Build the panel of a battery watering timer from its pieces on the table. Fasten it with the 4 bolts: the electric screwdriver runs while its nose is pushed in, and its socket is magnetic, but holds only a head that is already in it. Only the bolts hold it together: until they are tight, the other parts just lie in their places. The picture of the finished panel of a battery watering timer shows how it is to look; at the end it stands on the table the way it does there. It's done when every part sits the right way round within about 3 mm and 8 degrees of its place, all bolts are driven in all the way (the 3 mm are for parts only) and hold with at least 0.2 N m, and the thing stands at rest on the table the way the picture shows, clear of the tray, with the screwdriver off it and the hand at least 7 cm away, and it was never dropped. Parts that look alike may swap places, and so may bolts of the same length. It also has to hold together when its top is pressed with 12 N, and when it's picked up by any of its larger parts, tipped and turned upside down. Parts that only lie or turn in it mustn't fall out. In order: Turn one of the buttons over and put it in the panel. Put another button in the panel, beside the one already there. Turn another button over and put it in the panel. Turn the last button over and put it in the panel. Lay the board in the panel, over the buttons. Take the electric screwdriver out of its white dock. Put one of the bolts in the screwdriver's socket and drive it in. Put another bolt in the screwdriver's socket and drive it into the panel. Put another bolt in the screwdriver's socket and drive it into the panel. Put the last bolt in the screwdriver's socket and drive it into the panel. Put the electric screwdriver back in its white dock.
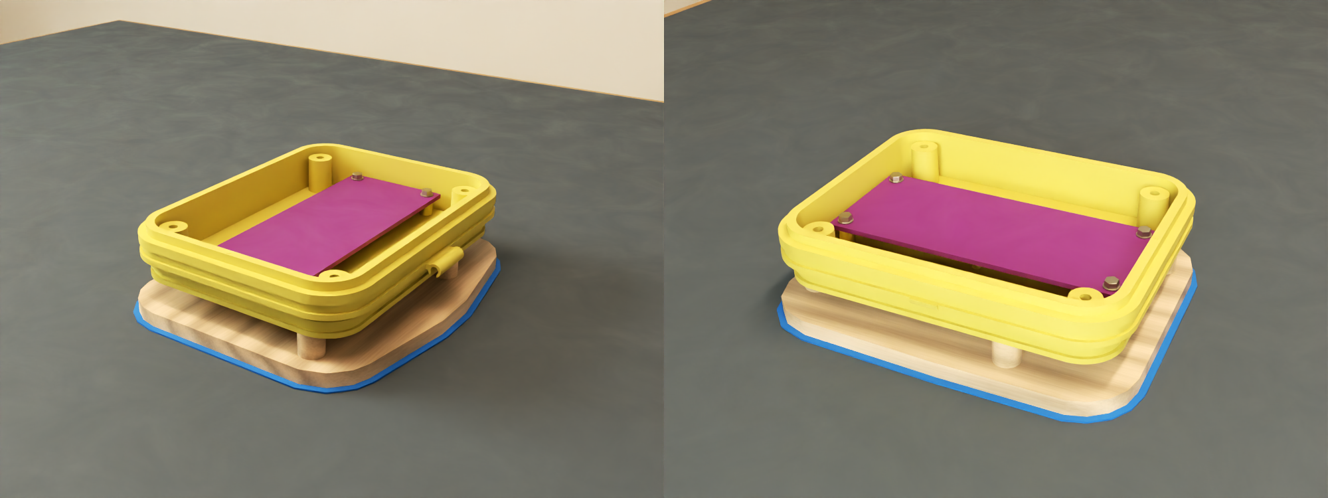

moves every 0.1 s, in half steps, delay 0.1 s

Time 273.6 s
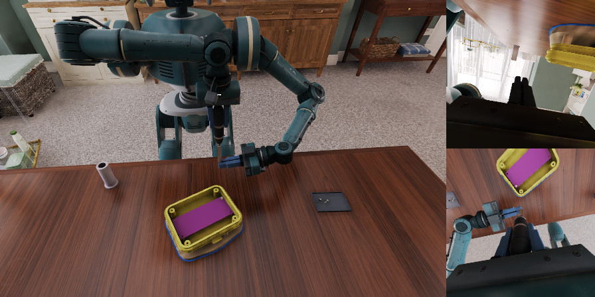C543 R495605390500600501400500492030e421545386 L496646390402519494507501400003e586620457

L502490500
hold
L498496502
L494498502
L498498498
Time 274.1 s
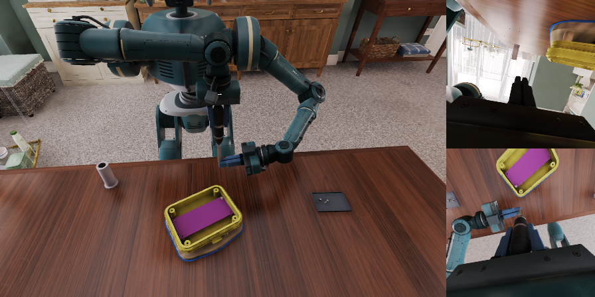C543 R495605390499600501400500492030e421545386 L496645390402518494507501400002e586620457

hold
L502496500
L500496504
L500498502
L498500500
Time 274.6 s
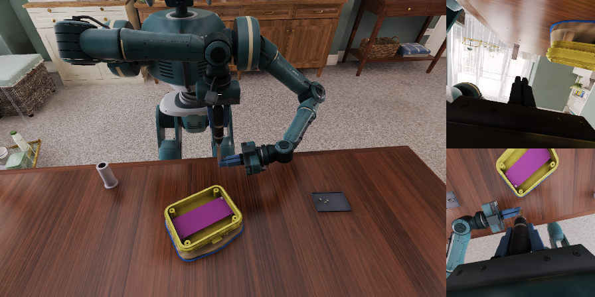C543 R495605390500600501400500492030e421545386 L496645390402518494507501400002e586620457

L498502498
L500504498
L500504500
hold
hold
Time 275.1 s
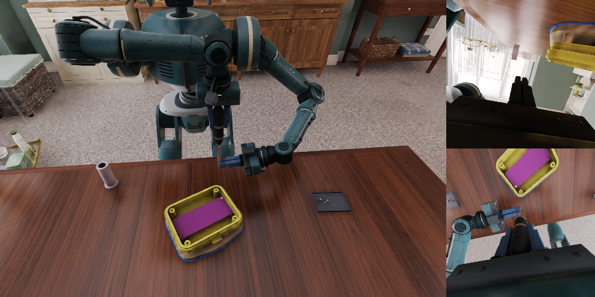C543 R495606390500600501400500492030e421545386 L496646390402518494507501400002e586620457

hold
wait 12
L500500500500500500514
L500500500500500500510
hold
hold
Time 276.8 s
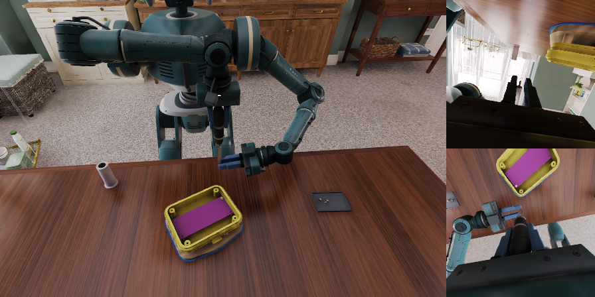C543 R495606390500600501400500492030e421545386 L496646390402518494507501400012e586620457

hold
L508500501
L518502501498500500500
R498494496 L534506501492502495500
R493490487 L546508498487504489500
R484490471 L555510492477506482500
